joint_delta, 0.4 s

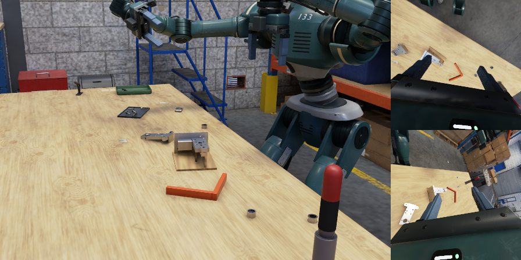R joints 80 44 -56 64 -41 97 -139, 520 -195 1119, -20 90 -39, 27 43 86, 72. L joints 106 45 -78 113 -70 106 -108, 381 170 1079, 0 0 -100, 0 100 0, 110. Torso joints 355. Base. Camera 1233 1078 1267, -53 -79 -31, -83 56 1

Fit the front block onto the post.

R376582541578654319580500 B500500500
